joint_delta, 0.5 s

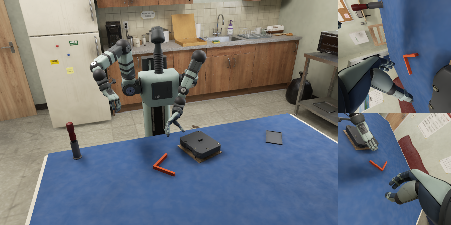R joints 169 -1 -51 111 -61 -34 -32, 417 -326 1039, 0 0 -100, 86 50 0, 18, tips 13 24 105, 20 55 105, 5 54 106, -8 34 56. L joints 141 2 36 122 9 35 -81, 513 -16 887, 76 14 -63, -18 98 0, 81, tips 13 10 103, 18 -89 104, 3 -90 106, -11 -90 102. Torso joints 601. Base. Camera 1677 -344 1615, -87 22 -44, 26 97 -3

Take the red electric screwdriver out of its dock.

R499500501499500500501500t500500500i500500500m500501500r500500500 L499500499499499500499500t500500500i500500500m501500500r500500501 B479375499
